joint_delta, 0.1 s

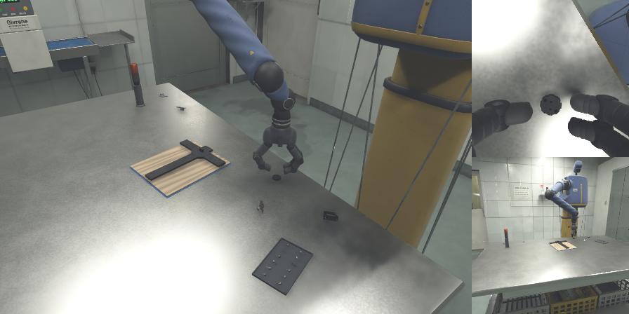R joints 71 36 -126 119 -53 -36 25, 429 -173 31, 1 1 -100, -78 63 0, 40, tips 0 -32 159, 15 31 160, -15 31 160. Torso joints 935. Base. Camera 1065 495 669, -48 -69 -54, -82 57 0

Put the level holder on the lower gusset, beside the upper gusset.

R494504501498507495505490t500504503i500490497m500490497 B500500500
